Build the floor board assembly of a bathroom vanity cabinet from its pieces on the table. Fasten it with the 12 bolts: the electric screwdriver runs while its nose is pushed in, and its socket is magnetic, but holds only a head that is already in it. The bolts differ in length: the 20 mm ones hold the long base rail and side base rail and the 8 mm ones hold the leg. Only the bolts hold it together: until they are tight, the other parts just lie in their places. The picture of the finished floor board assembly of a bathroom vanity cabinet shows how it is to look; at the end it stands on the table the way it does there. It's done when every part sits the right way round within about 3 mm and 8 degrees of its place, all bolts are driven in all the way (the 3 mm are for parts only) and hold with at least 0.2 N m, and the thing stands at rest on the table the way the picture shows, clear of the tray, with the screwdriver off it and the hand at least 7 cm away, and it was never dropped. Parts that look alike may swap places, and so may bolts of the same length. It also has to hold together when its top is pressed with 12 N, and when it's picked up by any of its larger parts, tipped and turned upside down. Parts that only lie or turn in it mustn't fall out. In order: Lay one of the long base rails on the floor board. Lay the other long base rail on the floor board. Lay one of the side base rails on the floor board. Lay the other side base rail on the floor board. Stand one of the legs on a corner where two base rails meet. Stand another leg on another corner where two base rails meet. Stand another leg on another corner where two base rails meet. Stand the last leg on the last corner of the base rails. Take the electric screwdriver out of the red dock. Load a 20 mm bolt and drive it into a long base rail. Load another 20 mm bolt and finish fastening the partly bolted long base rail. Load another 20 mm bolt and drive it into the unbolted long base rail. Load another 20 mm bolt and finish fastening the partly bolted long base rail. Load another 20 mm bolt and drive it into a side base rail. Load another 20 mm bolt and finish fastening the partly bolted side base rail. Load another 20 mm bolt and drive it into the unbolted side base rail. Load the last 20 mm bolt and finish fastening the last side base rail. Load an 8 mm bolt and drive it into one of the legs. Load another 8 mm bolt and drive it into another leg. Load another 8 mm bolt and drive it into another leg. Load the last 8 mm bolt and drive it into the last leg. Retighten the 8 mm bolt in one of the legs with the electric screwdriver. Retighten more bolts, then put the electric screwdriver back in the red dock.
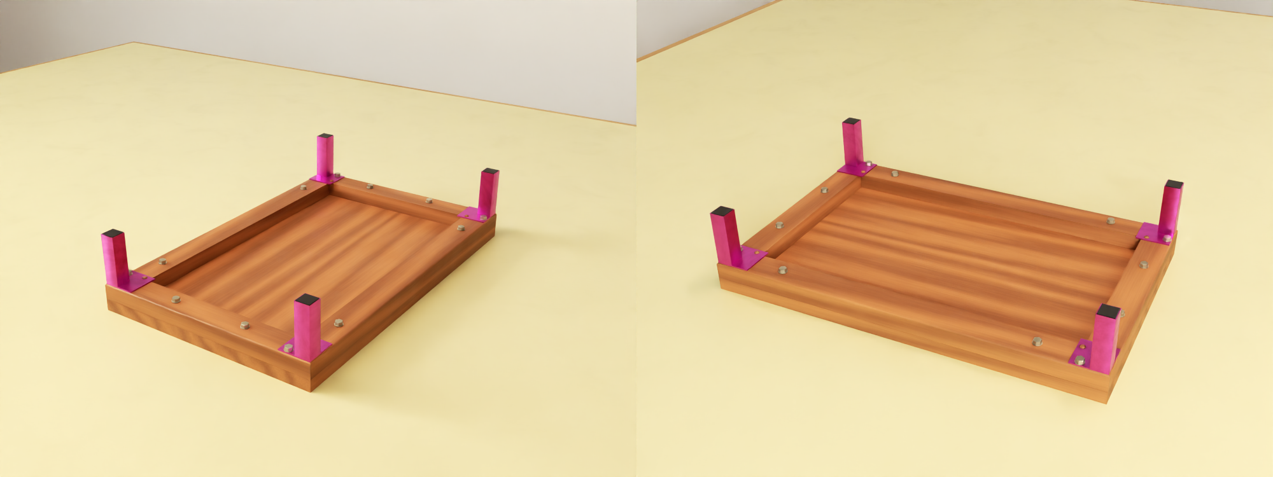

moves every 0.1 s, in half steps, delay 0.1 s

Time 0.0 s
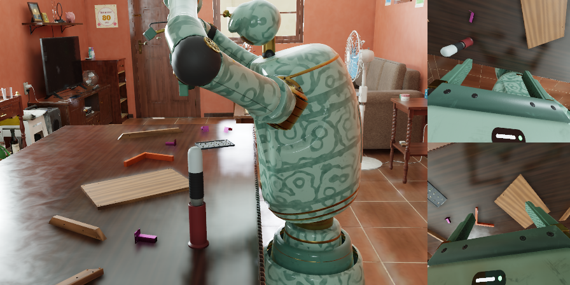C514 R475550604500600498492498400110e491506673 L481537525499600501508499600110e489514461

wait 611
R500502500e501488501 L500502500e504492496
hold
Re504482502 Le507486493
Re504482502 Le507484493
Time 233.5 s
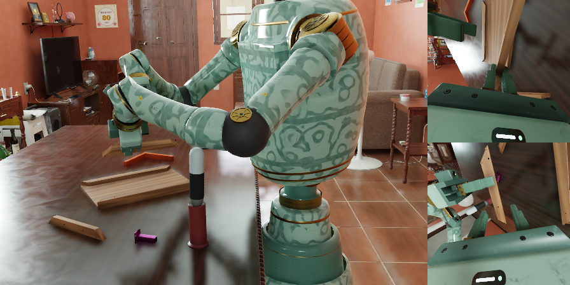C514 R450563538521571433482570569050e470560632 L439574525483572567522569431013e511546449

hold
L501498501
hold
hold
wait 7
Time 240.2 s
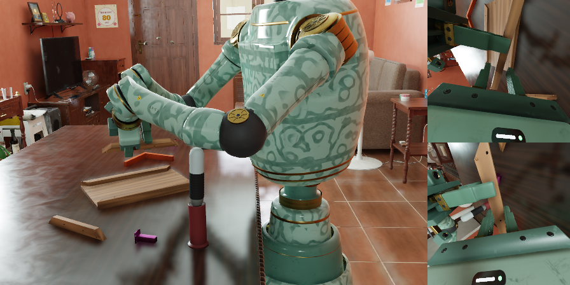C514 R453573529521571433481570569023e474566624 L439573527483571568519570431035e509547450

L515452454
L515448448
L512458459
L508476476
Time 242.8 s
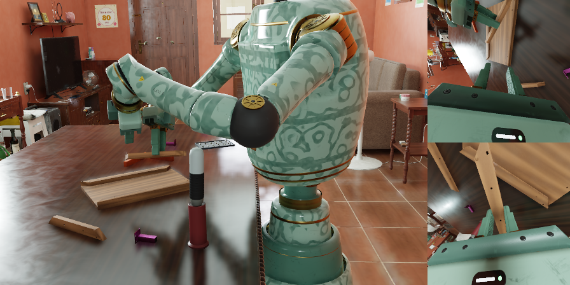C514 R455589555499592460540537584023e478563643 L442561515483571568519570431035e514540442

R511534563527542488500
R510534561527542488500
R510532564526542490500
R513530564526542490500
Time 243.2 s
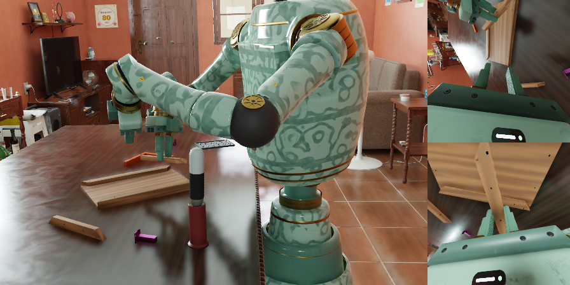C514 R457597569498598480567517572023e478560648 L442561515483571568519570431035e514540442

R513532559523538490500
R511536550520532490500e508498512
R508536536515522492500
R506532522510514496500
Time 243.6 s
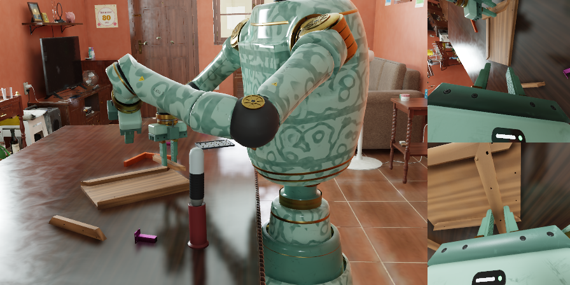C514 R460604582502600496585501553023e479558653 L442561515483571568519570431035e514540442

R504524510504508499500
R501518504
hold
R500502500
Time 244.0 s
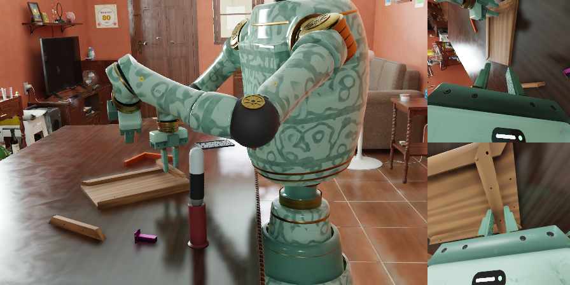C514 R460609584503600499587498549023e481559653 L442561515483571568519570431035e514540442

hold
hold
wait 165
R506498503
R513498505
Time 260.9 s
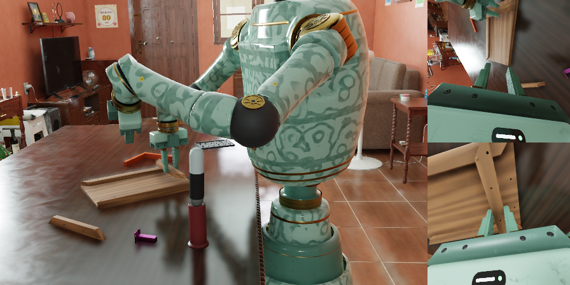C514 R460610584503600499587498549023e482559653 L442561515483571568519570431035e514540442

R521500511
R528502518
R530504521
R528506518500502500500
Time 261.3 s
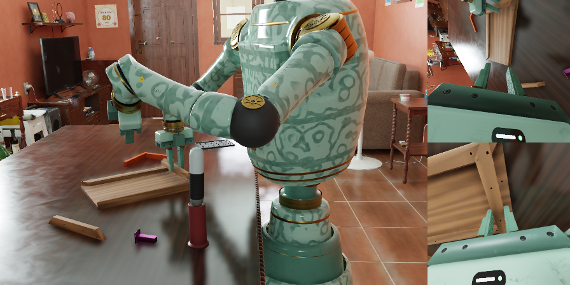C514 R465610587502600499587499549023e484559656 L442561515483571568519570431035e514540442

R519506512
R511506506
R504506502
hold
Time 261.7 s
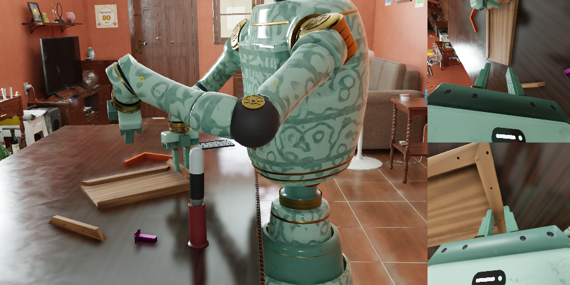C514 R469611589503600499588498548023e487558660 L442561515483571568519570431035e514540442

hold
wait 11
R500504500
R500508500
R503510500
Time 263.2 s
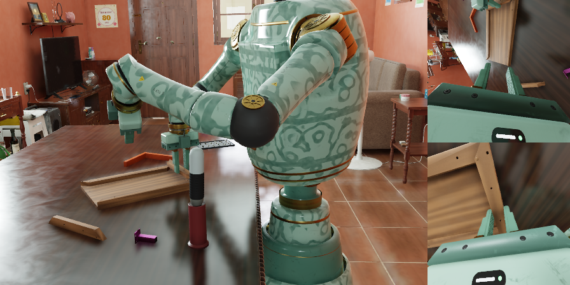C514 R468612589502600499588498548023e487559659 L442561515483571568519570431035e514540442

R503510500
R501510499
R500510500
R500510500
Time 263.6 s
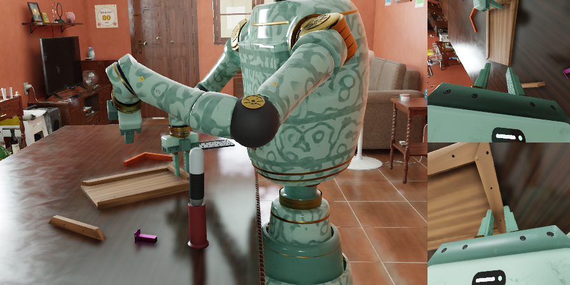C514 R469615589503600499588498548023e488560659 L442561515483571568519570431035e514540442

R500508500
R500506500
R500504500
R500504500
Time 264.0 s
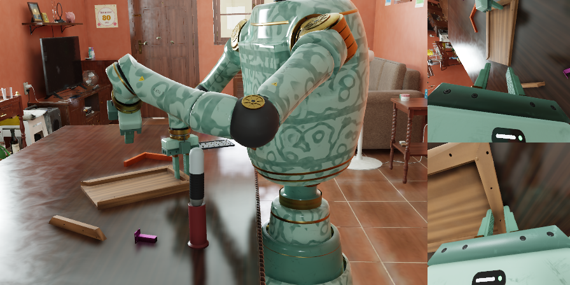C514 R468617589503600499588498548023e488560659 L442561515483571568519570431035e514540442

R500506500
R500508500
R501510501
R500500500
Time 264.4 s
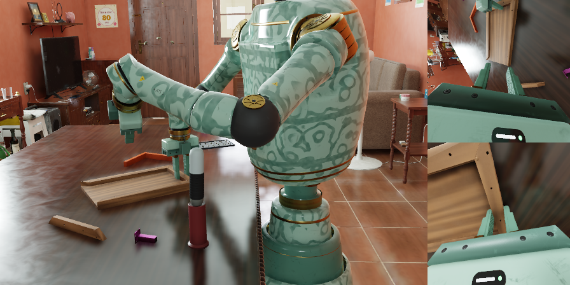C514 R468617589502600499588499548023e489561659 L442561515483571568519570431035e514540442

hold
hold
hold
hold
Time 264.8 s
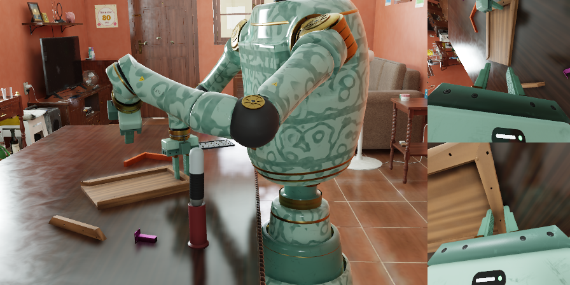C514 R468617589502600499588498548023e488561659 L442561515483571568519570431035e514540442

hold
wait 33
R500500500500500500514
hold
hold
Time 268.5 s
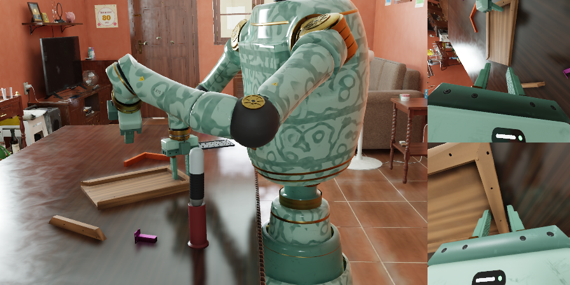C514 R468617589503600499588498548037e488560659 L442561515483571568519570431035e514540442

hold
R503498500
R501492501
R500482503500500500504
R500470503
R500458500500500500507
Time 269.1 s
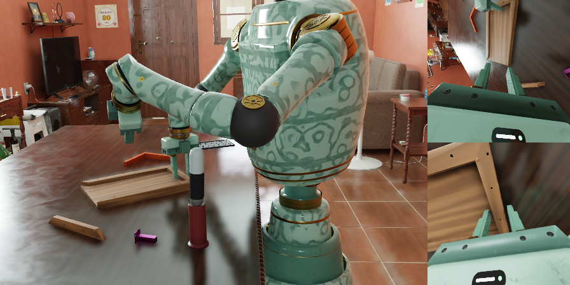C514 R468615589503600499588498548040e488560659 L442561515483571568519570431035e514540442

R500448500
R500450500500500500503
R500462500
R500476500
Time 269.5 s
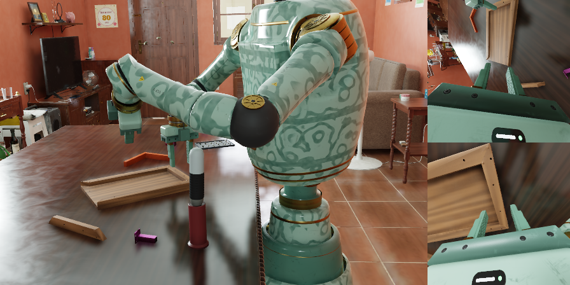C514 R468605589502600499588499548050e484555660 L442561515483571568519570431035e514540442

hold
hold
hold
hold
hold
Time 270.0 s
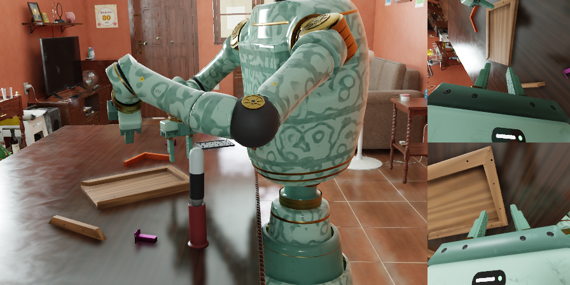C514 R468602589502600499588498548050e482554660 L442561515483571568519570431035e514540442

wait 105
R494498500
R483498499500496500503
R468500497500492500500
R454502494500488500494
R437502490500484500500
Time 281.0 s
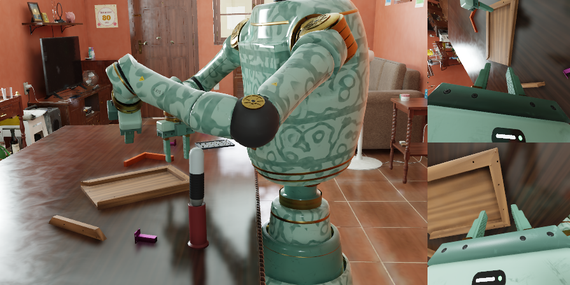C514 R464602589503600499586498551053e481553659 L442561515483571568519570431035e514540442

R424500491500482500500e481508471
R418500491501482501500
R417502489501480501497
R416502488500480503500
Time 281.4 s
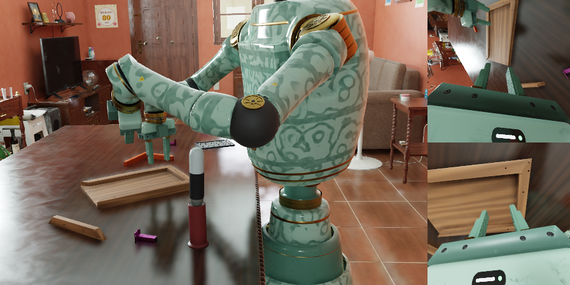C514 R449603587503600499579498561047e477555653 L442561515483571568519570431035e514540442

R417504489499480501500
R417502492499480501500
R415500493500480503497
R414500492501480501500e474500445
